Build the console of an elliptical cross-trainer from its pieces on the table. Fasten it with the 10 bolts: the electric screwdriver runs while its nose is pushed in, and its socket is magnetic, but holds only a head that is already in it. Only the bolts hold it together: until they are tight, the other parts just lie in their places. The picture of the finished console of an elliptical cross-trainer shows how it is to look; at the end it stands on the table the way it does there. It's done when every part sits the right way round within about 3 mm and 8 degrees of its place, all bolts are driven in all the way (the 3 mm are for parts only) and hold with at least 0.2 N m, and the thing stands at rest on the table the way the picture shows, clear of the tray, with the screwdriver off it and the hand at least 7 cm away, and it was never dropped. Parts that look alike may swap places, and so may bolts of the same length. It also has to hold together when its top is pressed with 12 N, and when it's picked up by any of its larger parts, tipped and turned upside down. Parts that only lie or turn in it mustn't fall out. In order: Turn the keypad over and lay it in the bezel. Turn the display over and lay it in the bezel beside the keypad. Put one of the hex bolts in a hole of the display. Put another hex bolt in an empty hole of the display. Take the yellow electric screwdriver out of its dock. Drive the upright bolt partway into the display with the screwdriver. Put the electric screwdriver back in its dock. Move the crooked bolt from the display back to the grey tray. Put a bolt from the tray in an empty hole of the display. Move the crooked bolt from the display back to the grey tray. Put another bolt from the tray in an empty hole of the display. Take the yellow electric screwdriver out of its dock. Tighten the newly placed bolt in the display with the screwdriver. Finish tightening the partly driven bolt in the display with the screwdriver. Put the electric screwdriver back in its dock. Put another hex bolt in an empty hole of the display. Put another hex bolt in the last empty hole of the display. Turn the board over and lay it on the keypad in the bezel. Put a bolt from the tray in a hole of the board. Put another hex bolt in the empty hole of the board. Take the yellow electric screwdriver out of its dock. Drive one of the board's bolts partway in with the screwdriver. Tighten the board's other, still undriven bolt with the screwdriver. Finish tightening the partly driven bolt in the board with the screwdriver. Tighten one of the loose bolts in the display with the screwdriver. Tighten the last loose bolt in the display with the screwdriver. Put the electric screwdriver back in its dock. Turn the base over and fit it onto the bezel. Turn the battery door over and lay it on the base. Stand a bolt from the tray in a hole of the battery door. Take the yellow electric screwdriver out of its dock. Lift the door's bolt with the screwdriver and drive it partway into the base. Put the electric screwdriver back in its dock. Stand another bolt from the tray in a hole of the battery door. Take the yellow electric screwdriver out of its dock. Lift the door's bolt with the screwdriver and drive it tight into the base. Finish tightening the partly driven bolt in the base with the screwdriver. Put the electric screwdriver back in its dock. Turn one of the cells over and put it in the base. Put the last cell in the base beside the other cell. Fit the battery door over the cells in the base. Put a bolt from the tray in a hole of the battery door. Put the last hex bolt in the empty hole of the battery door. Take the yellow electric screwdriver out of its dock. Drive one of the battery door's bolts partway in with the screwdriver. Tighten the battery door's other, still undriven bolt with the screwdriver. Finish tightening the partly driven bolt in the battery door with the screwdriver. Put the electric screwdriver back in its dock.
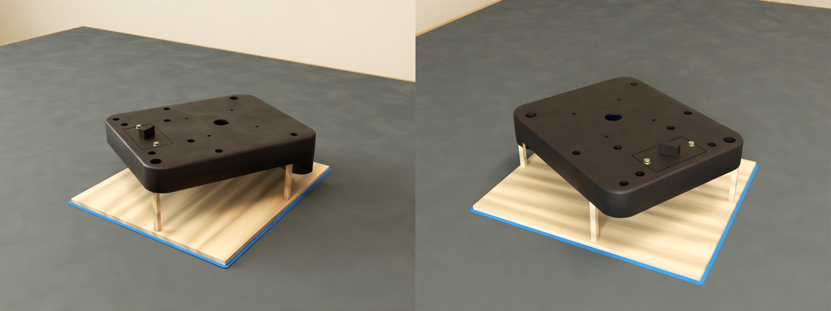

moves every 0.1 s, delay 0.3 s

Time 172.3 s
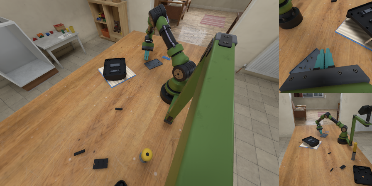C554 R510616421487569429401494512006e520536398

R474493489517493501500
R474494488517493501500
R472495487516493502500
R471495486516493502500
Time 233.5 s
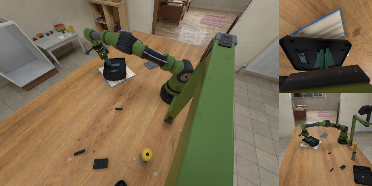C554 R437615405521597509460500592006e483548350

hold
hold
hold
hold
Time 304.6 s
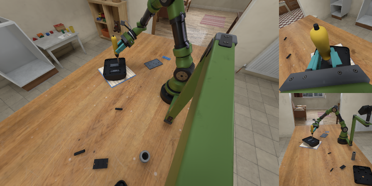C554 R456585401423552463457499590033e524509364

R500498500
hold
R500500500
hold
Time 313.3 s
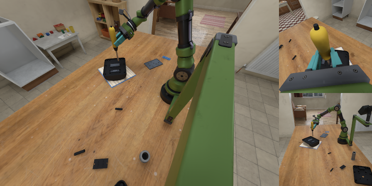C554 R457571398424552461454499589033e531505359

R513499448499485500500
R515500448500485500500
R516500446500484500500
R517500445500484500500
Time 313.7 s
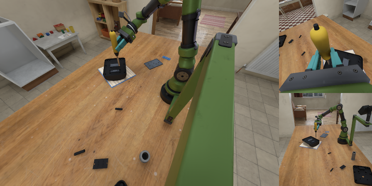C554 R462571381433552448438499579033e537503354

R518499447500484500500
R517499449499484500500
R515500449499485500500
R515501449500485500500
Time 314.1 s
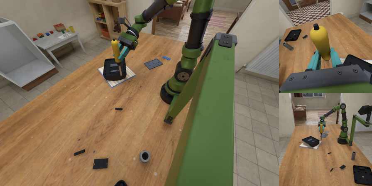C554 R468572357447553434422499562033e546501348

R516500449500485500500
R517499449499485500500
R517498450499485500500
R517498451500484500500
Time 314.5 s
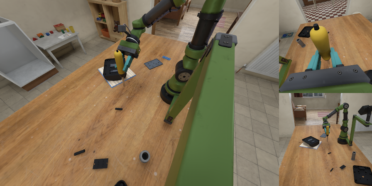C554 R476572334464553423409499542033e553500345

R517499450500484500500
R517500450499485500500
R517500451499485500500
R516500451500485500500
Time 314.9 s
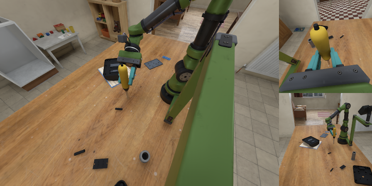C554 R483572311483553417402500520033e557500343

R516498450500485500500
R516497450499485500500
R516497450499485500500
R516497451499485500500
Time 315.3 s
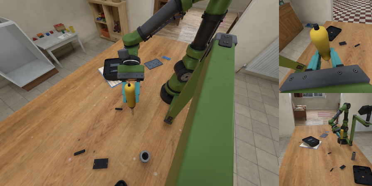C554 R491572289503553415400500496033e555500342

R515498455499486500500
R513498460499488500500
R509499468499490500500
R505501477500493500500
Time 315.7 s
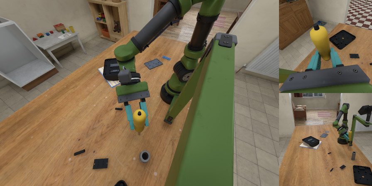C554 R499572267523553419404500473033e547500339

R502504487500496500500
R501505494
R500505498
R500504500
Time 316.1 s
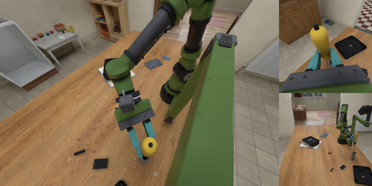C554 R504572253535553423409500458033e539502335

R500502500
hold
hold
R499499500499500499500
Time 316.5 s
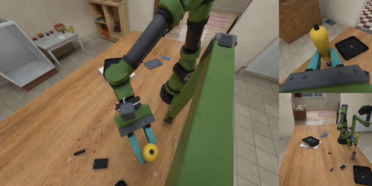C554 R504574251536553424410499457033e537502334

hold
hold
hold
hold
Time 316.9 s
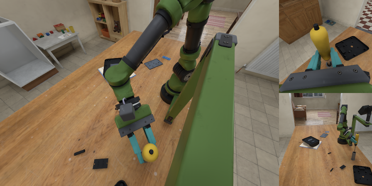C554 R504574251537553423410500457033e536503334

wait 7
R500501500
R501507500e498501495
R501515499
R502524499
R501530500
R501531501
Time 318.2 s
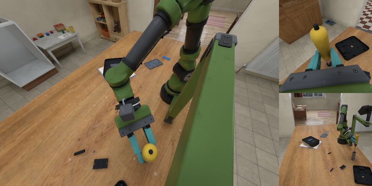C554 R504577251537552423410500457033e535503332

R499530501
R499524500
R500518500
R500512500
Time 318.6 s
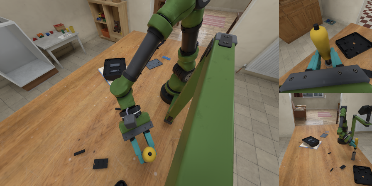C554 R505588251537552423410500457033e529505330

R499508501
R499505501
R500504501500500500528
R500502500
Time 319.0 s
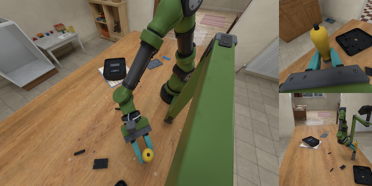C554 R504597251537552423410500457033e523508327

hold
hold
hold
hold
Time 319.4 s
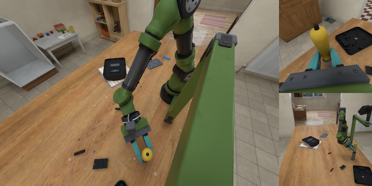C554 R504599251536553423410500457033e522509327

hold
hold
hold
hold
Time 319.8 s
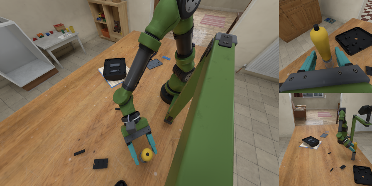C554 R504599251537552423410500457061e522509327

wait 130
R499499501
R496494509
R492490518501500500503
R486489529502501500500
R481490538504503500494
R479497545507505499500
R479504548510506499489
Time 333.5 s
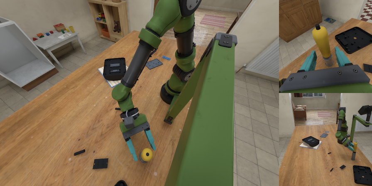C554 R502596255537553423410500457061e523508329

R479507549512507499500
R480507550513508499482
R479506550513508499500
R477506549514508499495
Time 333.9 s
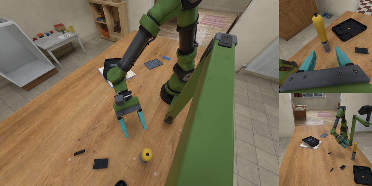C554 R493595274532560427407504464064e527505335

R478507549515507499500
R479508550515507499495
R480508551516508499500
R480508551517508498496
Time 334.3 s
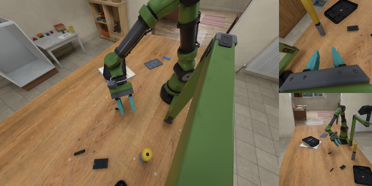C554 R484598296524573436403512477041e528505338

R480507550517507498500
R480507549517507499495
R480508548518507499500
R481508548518506499497e485507495
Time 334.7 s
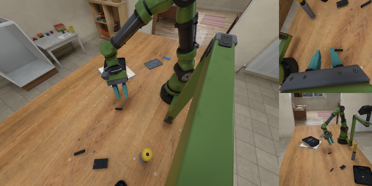C554 R475601318520586453402518492032e526505340

R482507547518506499500
R483506547518506499500
R483505548518505499500
R484504548518505499500
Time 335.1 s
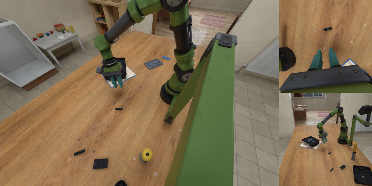C554 R466604340518595475402520507024e520508340

R485504547518505499500
R484504546518504499500e479516489
R483504545518504499500e474522480
R482503544519503499500e472527477
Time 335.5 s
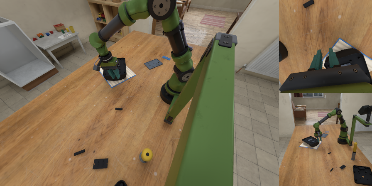C554 R459606361519598499404519521024e513512339

R481503544519503499500e471532478
R481503544519503500500e470537480
R482502543518502500500e472539484
R484500540517502500500e475539489
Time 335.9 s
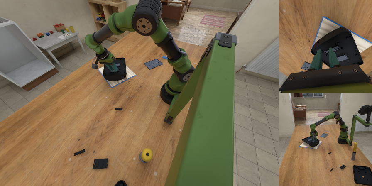C554 R452608382522594525406513531024e502522333

R486500532514501499500
R488501524511500499500e486526499
R492502516508500500500
R495502508505500501500e494514497
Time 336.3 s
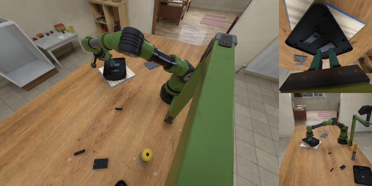C554 R444608402525583550408504539024e488541327

R497502505503500501500
R499502503502500500500
R500500502e498505498
hold
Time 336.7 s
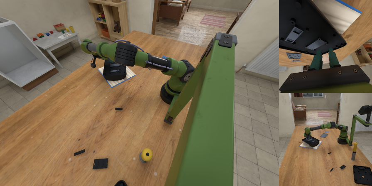C554 R441608408525578558408500540024e485547327

hold
hold
hold
hold
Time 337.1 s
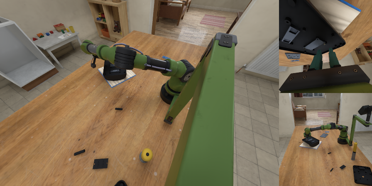C554 R441609409525577559408500540024e484549326

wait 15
R500500500500500500492
R500502500
R499504500500500500486
R499506500
R499506500
R499506500
R499506500
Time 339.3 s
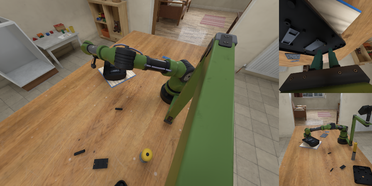C554 R441610409525577559408500540015e484550326

R499506500
R500504499
hold
R500500500
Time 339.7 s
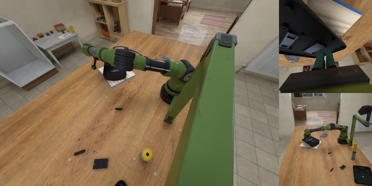C554 R440613409525577559408500540010e483551326

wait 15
R500500500500500500489
hold
hold
hold
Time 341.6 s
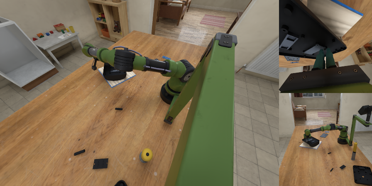C554 R440613409525577559408500540010e483551326

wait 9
R500500500502500499500
R501499499506500499500
R500499499509500499500
R500499499511500499500
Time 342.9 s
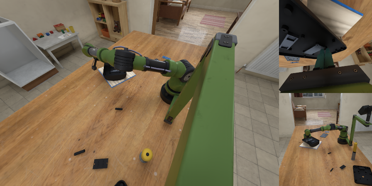C554 R440613409525576559408500540006e483551326

R499499498511500499500
R500499498511500498500
R500499499512500498500
R500498499513500498500
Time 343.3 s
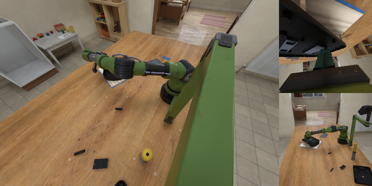C554 R440613409527565571408495539006e483558319

R499498499510500499500
hold
hold
hold
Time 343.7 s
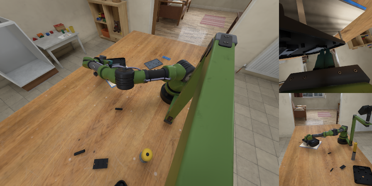C554 R440612408528553580408491538006e483564315

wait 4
R500499500
R501497501
R501493501
R500489501
R500487500
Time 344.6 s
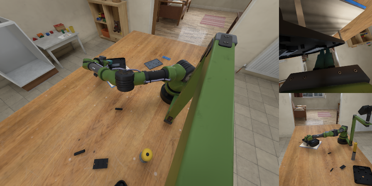C554 R440612408528551581408490538006e483566314

R500489500
R500492500
R500495500
R501497500
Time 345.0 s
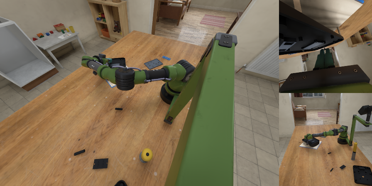C554 R440608409528551581408490538006e484563314

hold
R500500500
hold
hold
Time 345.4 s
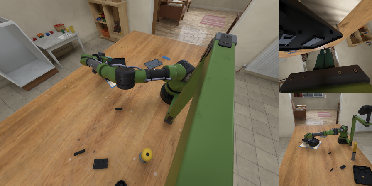C554 R440605408528551581408490538006e484562314

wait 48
R501496501
R503490503499501500500
R508489508498502502500
R514493514496503503500
R523497520494505505500e500490507
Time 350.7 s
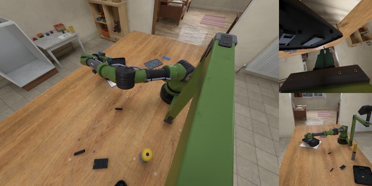C554 R441605409528551581408490538006e484562314

R533498525492507507500
R539499527490508508500
R541501527489508509500
R542504525490508509500
